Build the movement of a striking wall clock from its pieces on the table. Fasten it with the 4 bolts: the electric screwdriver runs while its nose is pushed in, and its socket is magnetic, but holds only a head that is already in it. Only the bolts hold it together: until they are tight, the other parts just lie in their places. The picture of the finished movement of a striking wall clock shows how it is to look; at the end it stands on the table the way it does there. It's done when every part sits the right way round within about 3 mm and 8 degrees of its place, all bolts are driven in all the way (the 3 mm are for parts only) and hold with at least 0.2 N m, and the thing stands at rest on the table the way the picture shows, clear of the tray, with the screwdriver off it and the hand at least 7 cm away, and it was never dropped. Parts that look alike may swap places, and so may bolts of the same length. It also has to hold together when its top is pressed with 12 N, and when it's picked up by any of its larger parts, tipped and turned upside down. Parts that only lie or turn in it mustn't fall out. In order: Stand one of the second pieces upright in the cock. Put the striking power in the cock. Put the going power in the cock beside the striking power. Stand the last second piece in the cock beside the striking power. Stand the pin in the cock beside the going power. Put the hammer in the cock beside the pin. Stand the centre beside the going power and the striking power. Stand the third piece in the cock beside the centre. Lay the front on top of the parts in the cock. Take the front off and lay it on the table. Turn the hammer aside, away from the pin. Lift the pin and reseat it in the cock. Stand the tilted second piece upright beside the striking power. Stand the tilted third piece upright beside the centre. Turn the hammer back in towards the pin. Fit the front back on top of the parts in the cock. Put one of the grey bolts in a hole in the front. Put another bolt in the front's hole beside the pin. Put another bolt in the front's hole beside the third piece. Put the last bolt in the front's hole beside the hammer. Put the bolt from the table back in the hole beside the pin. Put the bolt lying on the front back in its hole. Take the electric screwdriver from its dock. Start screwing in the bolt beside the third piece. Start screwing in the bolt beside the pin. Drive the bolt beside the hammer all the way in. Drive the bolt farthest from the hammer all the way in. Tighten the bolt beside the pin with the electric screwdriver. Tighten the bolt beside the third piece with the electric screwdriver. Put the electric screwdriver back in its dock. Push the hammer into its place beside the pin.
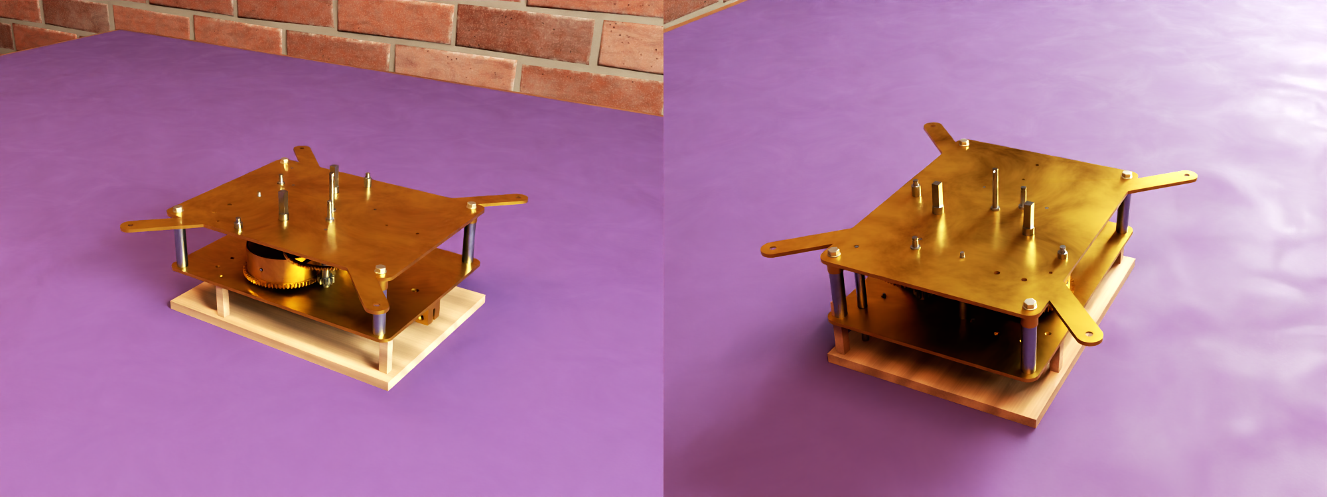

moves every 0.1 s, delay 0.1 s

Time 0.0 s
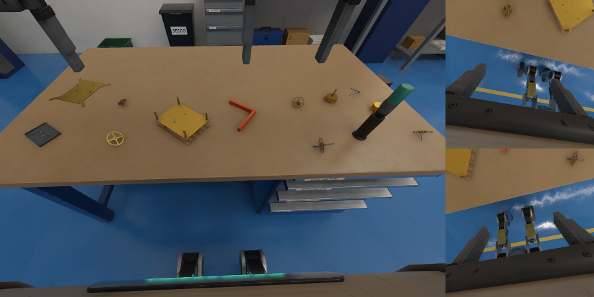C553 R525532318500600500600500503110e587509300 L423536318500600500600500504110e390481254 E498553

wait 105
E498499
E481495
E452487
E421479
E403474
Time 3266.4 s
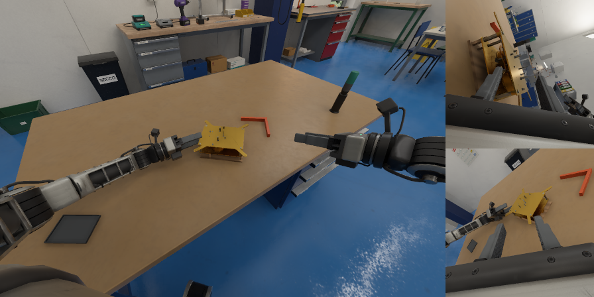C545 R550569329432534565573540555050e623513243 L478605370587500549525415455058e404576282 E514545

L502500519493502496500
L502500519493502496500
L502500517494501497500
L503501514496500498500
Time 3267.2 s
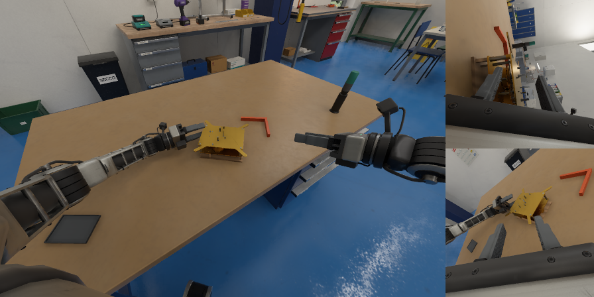C545 R550569329432534565573540555050e623513243 L481606382589500546517407467058e416574294 E514545

L506500504
L505501503
hold
hold
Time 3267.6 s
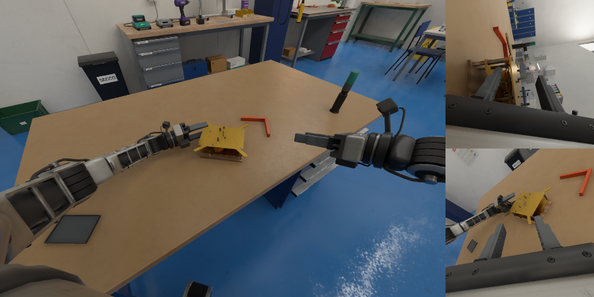C545 R550569329432534565573540555050e623513243 L484606384589500546517407467058e419574296 E514545

hold
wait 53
L502500500
L503500500500501500500
L504500501
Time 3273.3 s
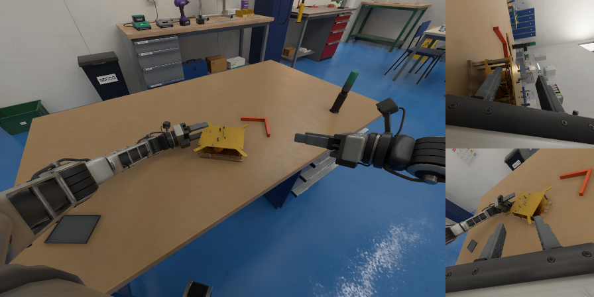C545 R550569329432534565573540555050e623513243 L484606384589500546517407467058e419574296 E514545

L504500501
L504500501
hold
L501500501
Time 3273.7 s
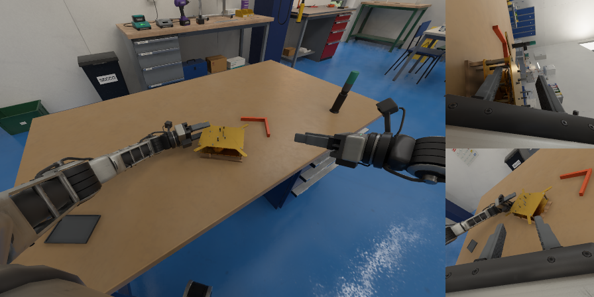C545 R550569329432534565573540555050e623513243 L486606384589500545517407467058e421574297 E514545

L501500501
hold
hold
L500500500
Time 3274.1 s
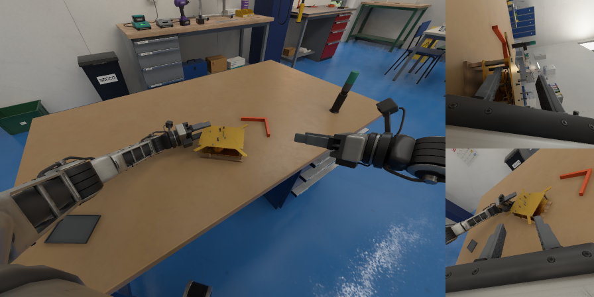C545 R550569329432534565573540555050e623513243 L486606385589500545517407466058e422574297 E514545

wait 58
L501500501
hold
L501500500499500499500
L501500500
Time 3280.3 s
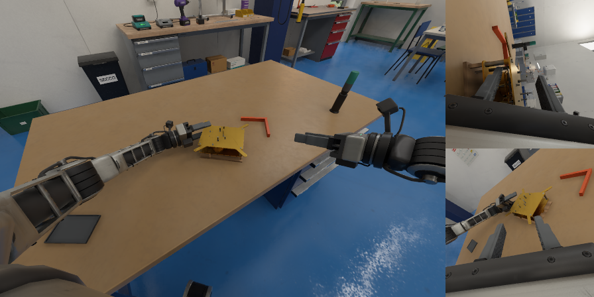C545 R550569329432534565573540555050e623513243 L487606385589500545517407467058e422574297 E514545

L501500500500500500500
hold
hold
hold
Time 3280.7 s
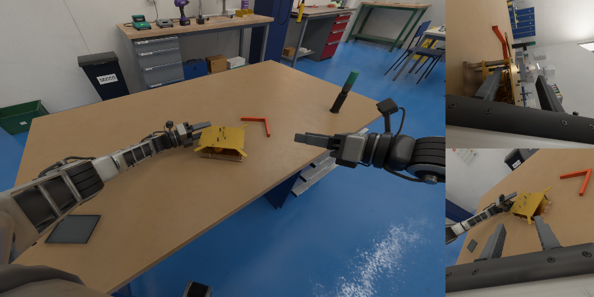C545 R550569329432534565573540555050e623513243 L487606385589500545516407467058e422574297 E514545

hold
hold
hold
L501500501
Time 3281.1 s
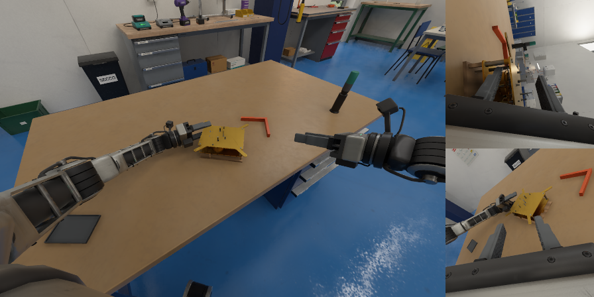C545 R550569329432534565573540555050e623513243 L487606385589500545516407467058e422574297 E514545

hold
hold
hold
hold
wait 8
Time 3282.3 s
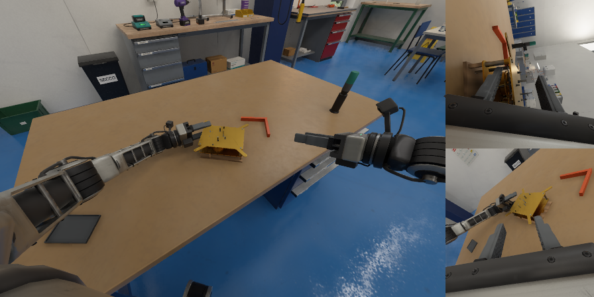C545 R550569329432534565573540555050e623513243 L487606385589500545516407467058e422574297 E514545

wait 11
L501500500
hold
hold
hold
hold
hold
hold
hold
hold
hold
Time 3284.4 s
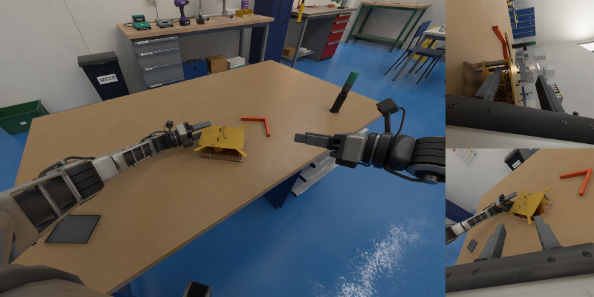C545 R550569329432534565573540555050e623513243 L487606385589500545516407467058e422574297 E514545

hold
hold
hold
hold
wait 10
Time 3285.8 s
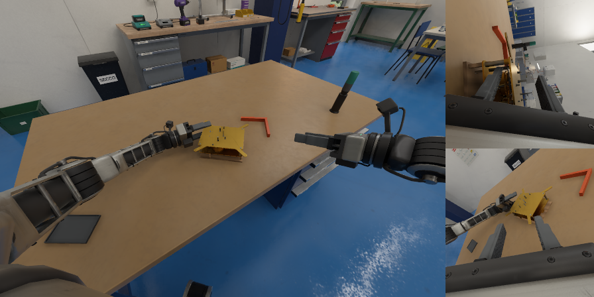C545 R550569329432534565573540555050e623513243 L487606385589500545516407467058e422574297 E514545

hold
hold
hold
hold
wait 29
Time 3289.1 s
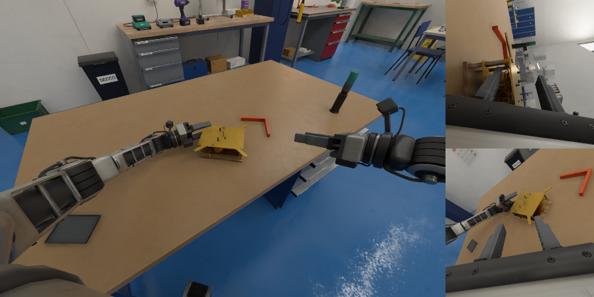C545 R550569329432534565573540555050e623513243 L487606385589500545516407467058e422574297 E514545

hold
L501500499
hold
L501500500
hold
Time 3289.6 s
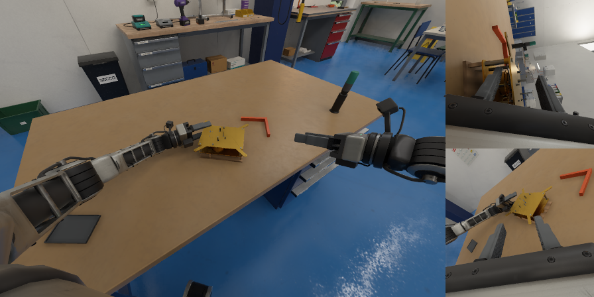C545 R550569329432534565573540555050e623513243 L487606385589500545516407467058e422574297 E514545

hold
hold
hold
hold
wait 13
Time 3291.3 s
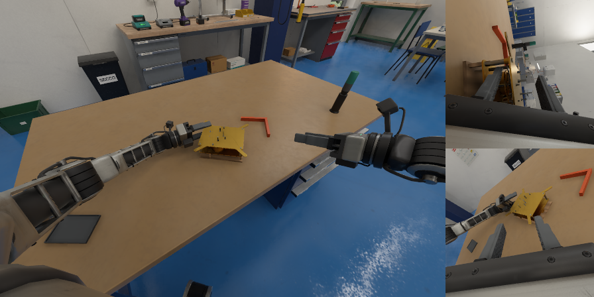C545 R550569329432534565573540555050e623513243 L487606385589500545516407467058e422574297 E514545

hold
hold
hold
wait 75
L501499499
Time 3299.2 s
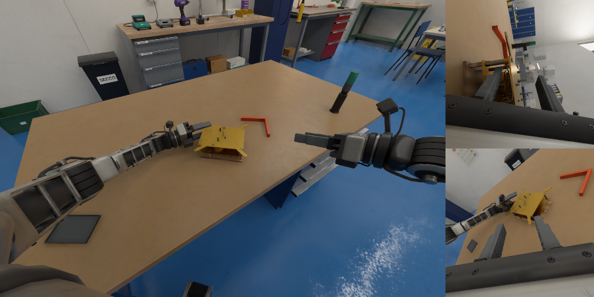C545 R550569329432534565573540555050e623513243 L487606385589500545516407467058e422574297 E514545

hold
hold
L502500501
hold
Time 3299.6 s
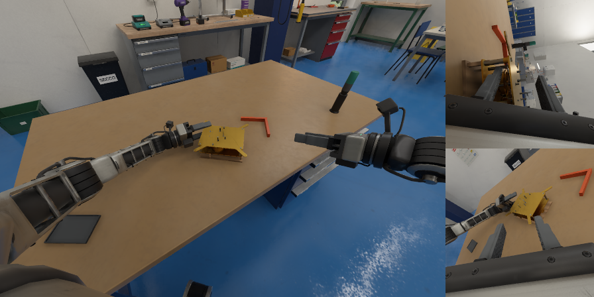C545 R550569329432534565573540555050e623513243 L487606385589500545516407467058e421574297 E514545

hold
hold
hold
hold
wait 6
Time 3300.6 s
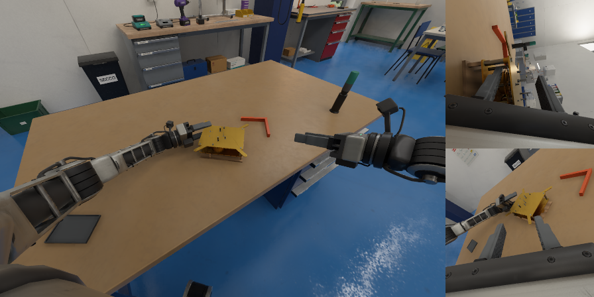C545 R550569329432534565573540555050e623513243 L487606385589500545517407467058e422574297 E514545

hold
hold
hold
hold
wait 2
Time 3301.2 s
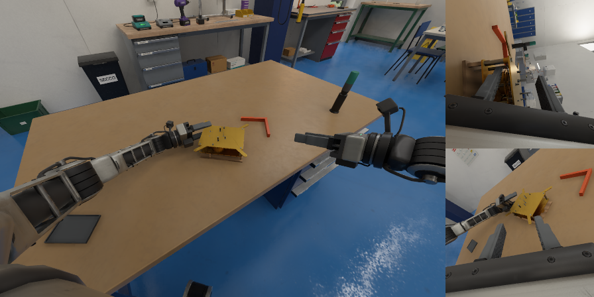C545 R550569329432534565573540555050e623513243 L487606385589500545517407467058e422574297 E514545

hold
hold
hold
hold
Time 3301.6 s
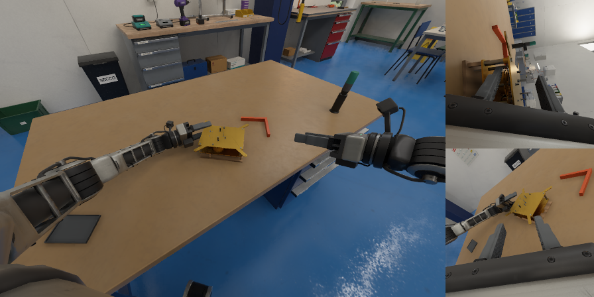C545 R550569329432534565573540555050e623513243 L487606385589500545517407467058e422574297 E514545

hold
hold
hold
hold
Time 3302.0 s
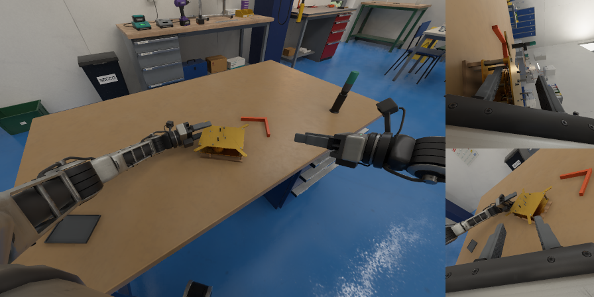C545 R550569329432534565573540555050e623513243 L487606385589500545517407467058e422574297 E514545

hold
hold
hold
hold
hold
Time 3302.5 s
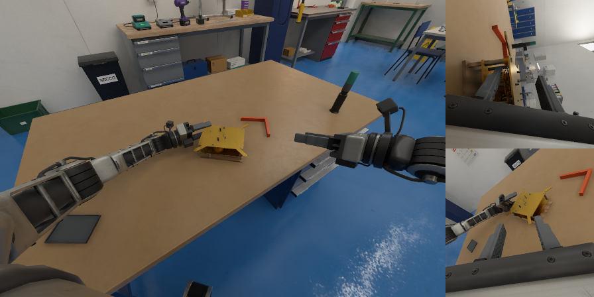C545 R550569329432534565573540555050e623513243 L487606385589500545517407467058e422574297 E514545

hold
hold
L502500500
hold
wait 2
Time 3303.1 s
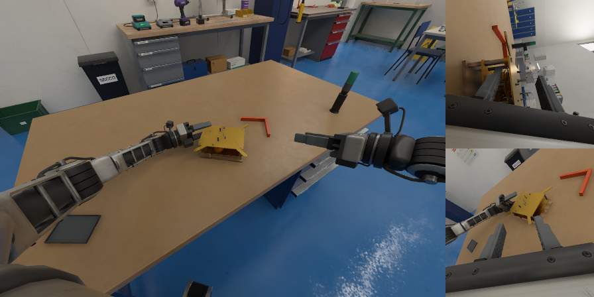C545 R550569329432534565573540555050e623513243 L487606385589500545517407467058e422574297 E514545

hold
hold
hold
hold
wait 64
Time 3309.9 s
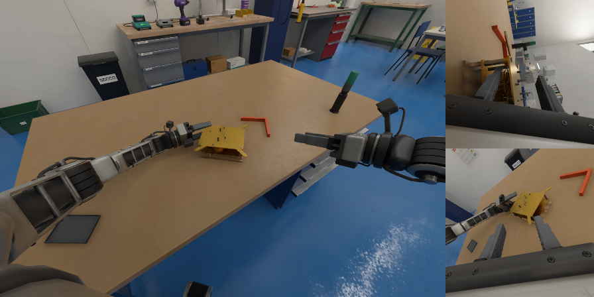C545 R550569329432534565573540555050e623513243 L487606385589500545517407467058e422574297 E514545

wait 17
L502500499
hold
hold
hold
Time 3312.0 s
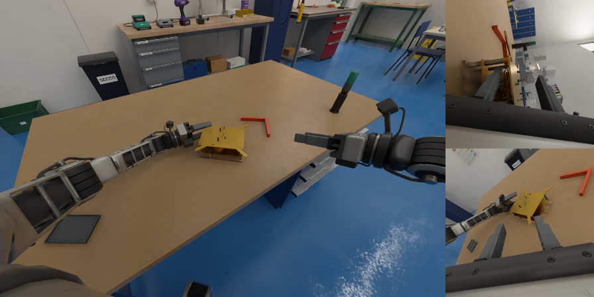C545 R550569329432534565573540555050e623513243 L487606385589500546517407467058e421574297 E514545

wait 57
L501500499
L500500499
L499500499
L497500499
L495500499500500499500
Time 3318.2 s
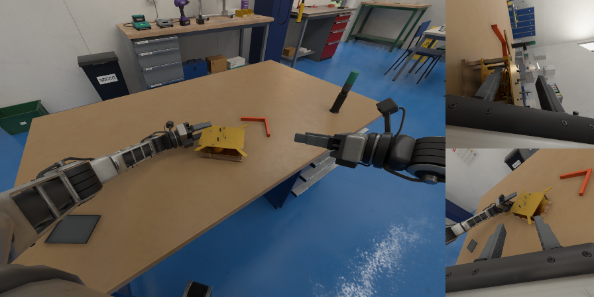C545 R550569329432534565573540555050e623513243 L487606384589500545516407467058e421574297 E514545

L494500499
L493500498
L491499497
L490500497
